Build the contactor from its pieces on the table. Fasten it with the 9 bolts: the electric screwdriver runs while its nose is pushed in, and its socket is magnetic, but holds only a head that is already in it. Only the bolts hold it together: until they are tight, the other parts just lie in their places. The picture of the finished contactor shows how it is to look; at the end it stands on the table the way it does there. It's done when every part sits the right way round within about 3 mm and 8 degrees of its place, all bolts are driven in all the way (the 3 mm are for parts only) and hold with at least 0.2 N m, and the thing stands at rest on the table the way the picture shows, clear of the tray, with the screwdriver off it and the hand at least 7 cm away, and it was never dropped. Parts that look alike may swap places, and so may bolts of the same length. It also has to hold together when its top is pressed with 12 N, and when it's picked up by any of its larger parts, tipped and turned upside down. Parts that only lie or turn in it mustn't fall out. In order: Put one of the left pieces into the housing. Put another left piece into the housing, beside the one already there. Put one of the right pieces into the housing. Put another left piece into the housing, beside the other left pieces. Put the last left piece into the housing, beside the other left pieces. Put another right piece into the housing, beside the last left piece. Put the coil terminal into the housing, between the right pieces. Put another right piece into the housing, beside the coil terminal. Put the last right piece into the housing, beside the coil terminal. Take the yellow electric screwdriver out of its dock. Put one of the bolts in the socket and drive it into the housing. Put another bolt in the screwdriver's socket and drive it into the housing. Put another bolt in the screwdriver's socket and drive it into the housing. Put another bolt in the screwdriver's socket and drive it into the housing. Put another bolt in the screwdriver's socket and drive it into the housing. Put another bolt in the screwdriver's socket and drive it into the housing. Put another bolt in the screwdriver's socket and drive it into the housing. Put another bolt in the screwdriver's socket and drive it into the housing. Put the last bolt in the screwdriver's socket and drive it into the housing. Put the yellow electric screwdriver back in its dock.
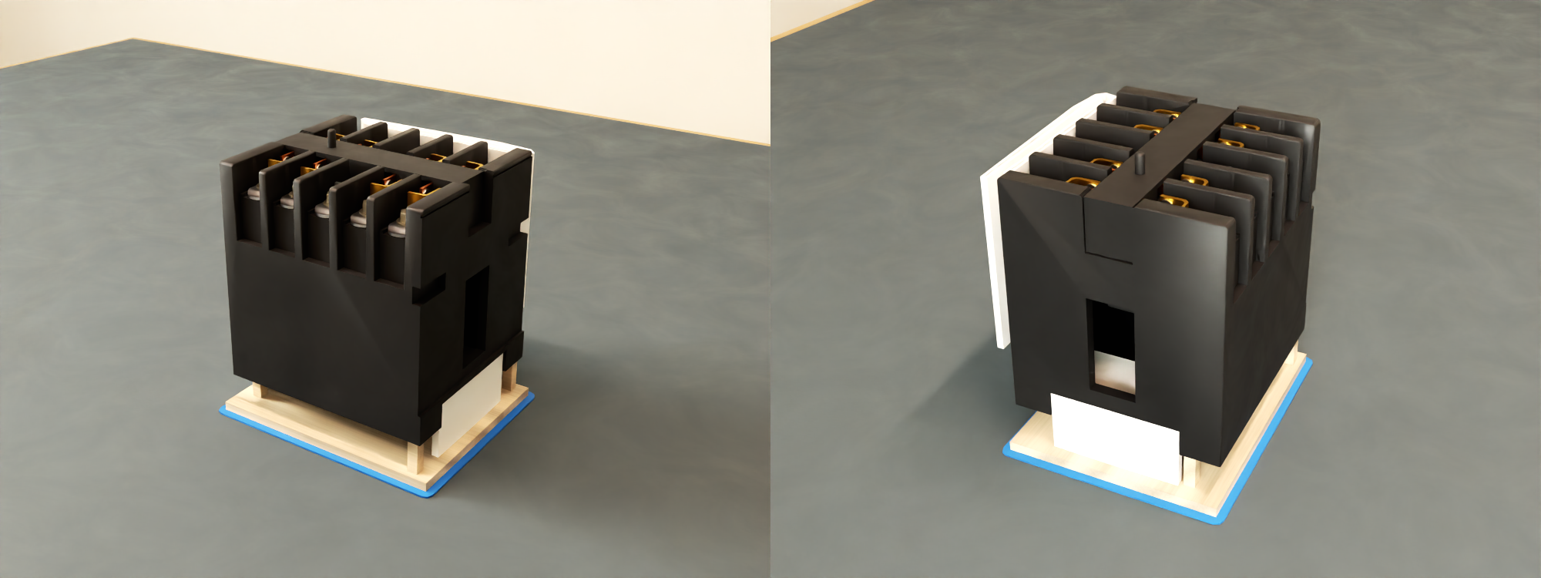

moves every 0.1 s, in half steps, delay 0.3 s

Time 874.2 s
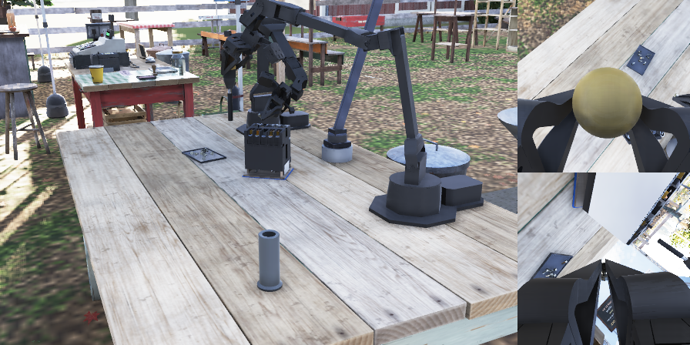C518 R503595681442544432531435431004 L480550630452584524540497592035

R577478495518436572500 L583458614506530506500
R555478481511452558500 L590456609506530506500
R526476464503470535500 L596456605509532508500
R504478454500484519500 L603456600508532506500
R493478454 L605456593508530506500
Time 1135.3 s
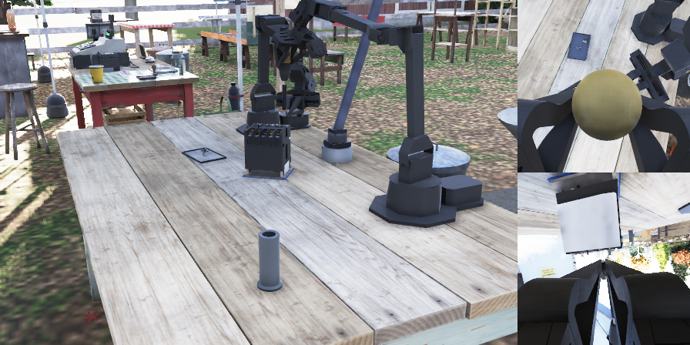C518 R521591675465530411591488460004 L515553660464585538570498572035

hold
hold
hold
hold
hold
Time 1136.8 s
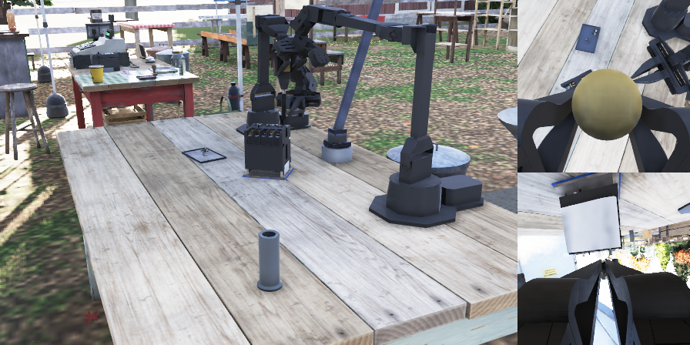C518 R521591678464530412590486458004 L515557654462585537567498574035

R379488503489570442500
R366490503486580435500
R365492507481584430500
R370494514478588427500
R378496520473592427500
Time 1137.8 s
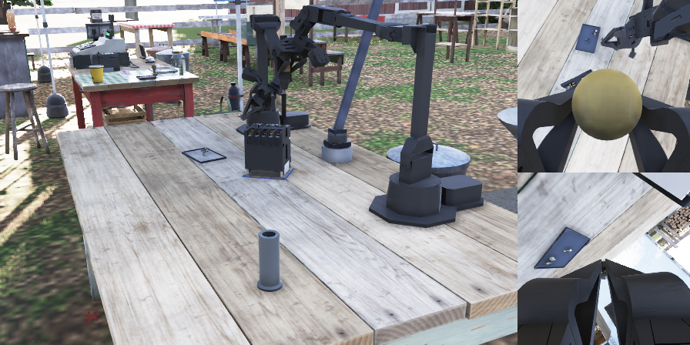C518 R480597687435565461489440421004 L515557654462585537567498574035

R417538517469602434500
R421552516472604436500
R424558513473606437500
R426558506473606439500
R429556501472606442500
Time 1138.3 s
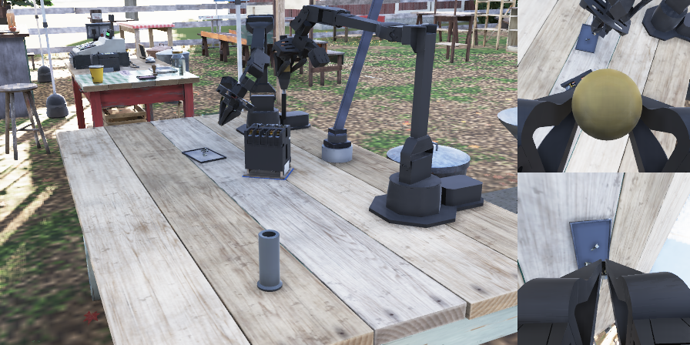C518 R463604693452587487421450464004 L515557654462585537567498574035

R427550495473606446500
R428544493473602450500
R434538491475588458500
R446534491481568468500
R466530493487544479500
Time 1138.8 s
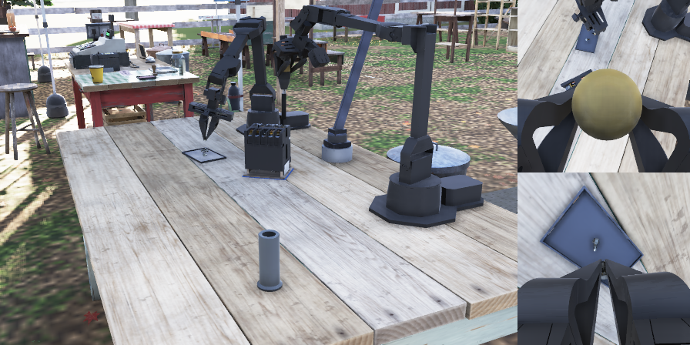C518 R449618695484599497407486535004 L515557654462585537567498574035

R481526494492524490500
R491518492
R496512493496506499515
R496508495496504501503
R497504497498502501503
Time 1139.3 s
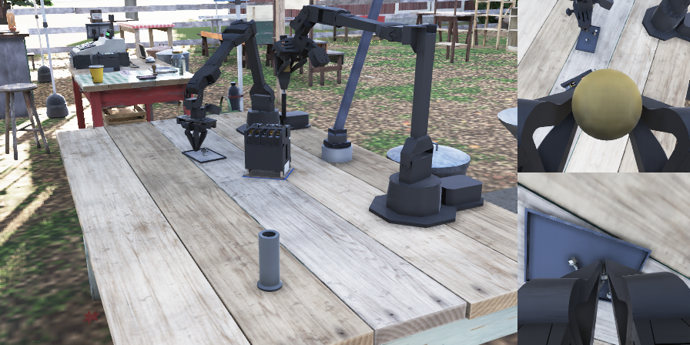C518 R443626696498600494422502562004 L515557654462585537567498574035

hold
R495492497496502501500
R493476492495502504500
R490462489493502504500
R490450491
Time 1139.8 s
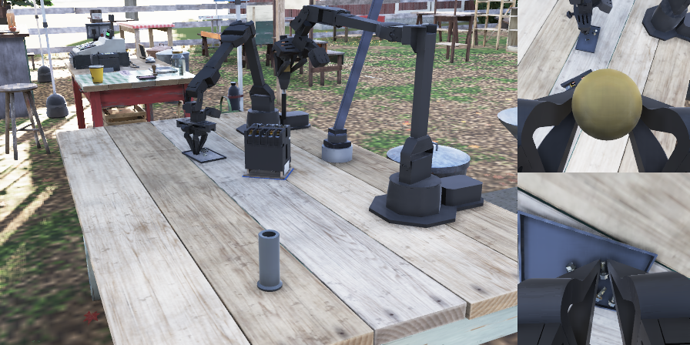C518 R443628695498600493422503563009 L515557654462585537567498574035

R490440489491500505500
R489438487
R489444487
hold
hold
hold
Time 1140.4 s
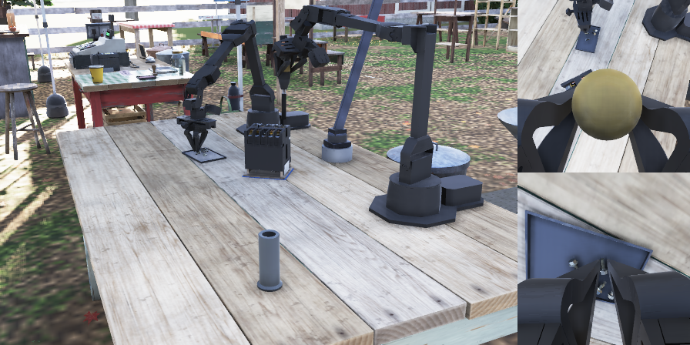C518 R443624696498600493422503563009 L515557654462585537567498574035

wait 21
R491472486
R493484485493498504500
R495498485494496502500
R498510488496496501500
R500522494498496501500
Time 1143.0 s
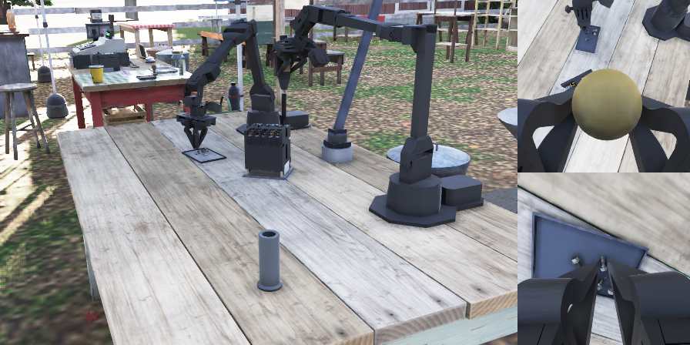C518 R443623696498600493422503563009 L515557654462585537567498574035

R498524494
R499522496
R499514496
R499508498
hold
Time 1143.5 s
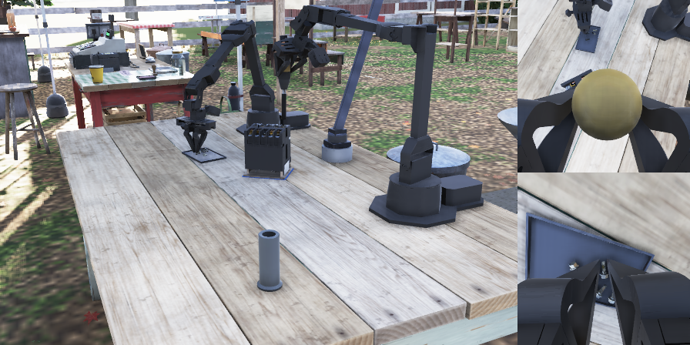C518 R443627695498600493421503562009 L515557654462585537567498574035

R499502498498498501491
hold
hold
hold
hold
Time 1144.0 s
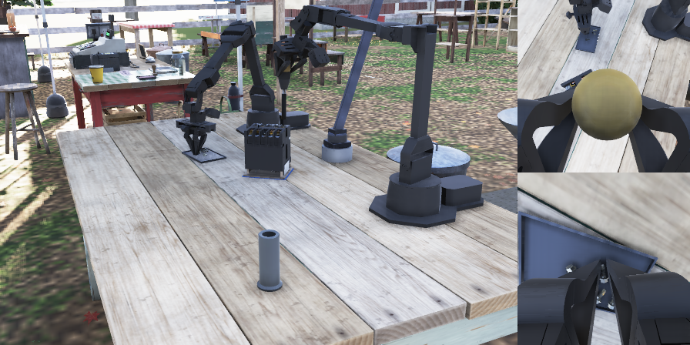C518 R442628695498600493421503561004 L515557654462585537567498574035

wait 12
R503498495
R499480490496500501500
R497458484493498504500 L503464497
R504440486495488510500
R515422489497474516500
R534412489503448528500
R554414490511424539500
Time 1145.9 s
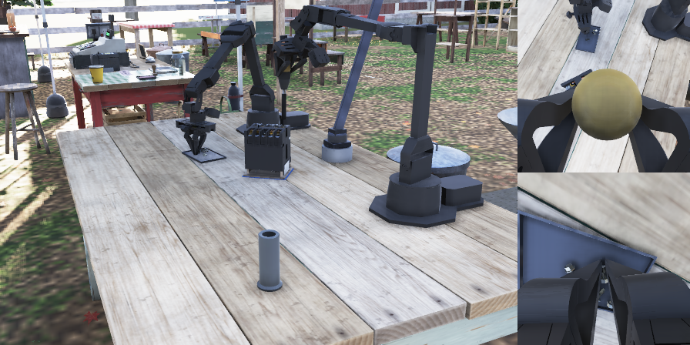C518 R443627695498600493421503561004 L515557654462585537567498574035

R571418491517404549500
R576418489519392557500
R575412485519388561500
R573408484517388564500
R572408482518390566500
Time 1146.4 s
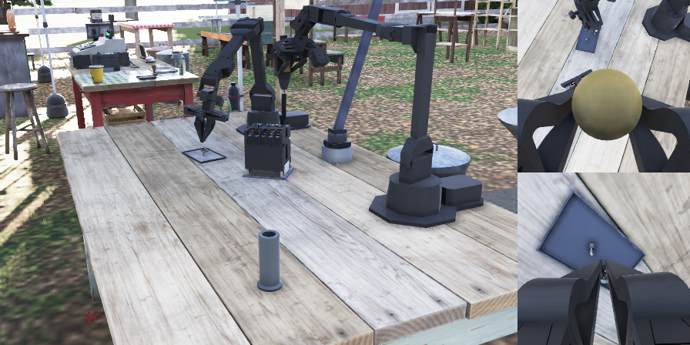C518 R453615694477597497404478516004 L515557654462585537567498574035

R573410480517392568500
R578422476519392570500
R583436470524394570500
R592452467526394571500 L502462512506502506500
R600464466527396573500 L499458530506504506500
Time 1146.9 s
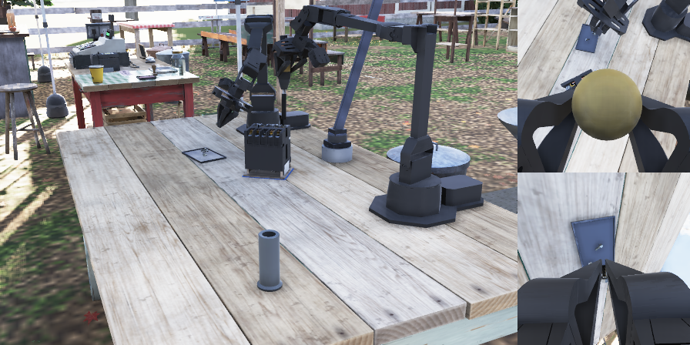C518 R468601691446582481437445445004 L515557654462585537567498574035

R609466467526396576500 L500444557508508504500
R616464469522398577500 L505432583508512504500
R624464473517400576500 L513420595509514503500
R632468479514404573500 L521416599510516505500
R638472483509408571500 L524424583510514505500
